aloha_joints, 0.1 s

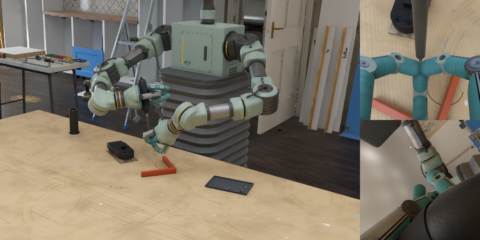R joints 69 11 -81 58 -46 107 -54, 432 95 276, -69 71 15, -72 -66 -21, 25, tips 0 27 135, 12 12 155, -15 8 156. L joints 63 42 -79 87 -80 68 -151, 495 90 93, -12 -76 -63, -91 -18 38, 0, tips 0 9 131, 7 -4 131, -7 -4 131. Torso joints 355. Base. Camera 1760 1157 689, -77 -57 -29, -60 80 3
[1.106, 0.735, -1.373, 1.521, -1.397, 1.189, -2.636, 0.00, 0.000, 0.009, 0.131, 0.007, -0.004, 0.131, -0.007, -0.004, 0.131, 1.197, 0.184, -1.417, 1.005, -0.798, 1.873, -0.944, 0.17, 0.000, 0.027, 0.135, 0.012, 0.012, 0.155, -0.015, 0.008, 0.156, 0.355, 0.000, 0.000, 0.000]

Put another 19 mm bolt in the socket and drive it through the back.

[1.106, 0.735, -1.373, 1.522, -1.397, 1.188, -2.635, 0.00, 0.000, 0.007, 0.130, 0.004, -0.002, 0.129, -0.004, -0.002, 0.129, 1.199, 0.187, -1.418, 1.007, -0.801, 1.872, -0.945, 0.19, 0.002, 0.036, 0.127, 0.012, 0.009, 0.155, -0.015, 0.004, 0.155, 0.355, 0.000, 0.000, 0.000]
